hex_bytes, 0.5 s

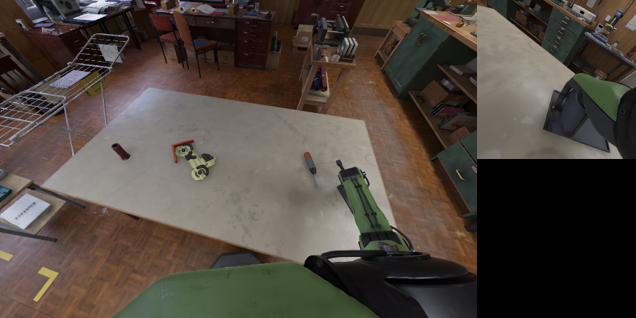R 546 735 358, 1 99 13, 100 -2 6, 8, tips 17 30 106, 18 64 108, 7 43 74, -10 40 66. Base. Head -5 54. Camera 1504, 0 81 59, 100 0 0

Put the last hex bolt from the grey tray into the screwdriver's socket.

8047F385D8368057E8F228068237F98077D77ED800800800800800800800800800800800
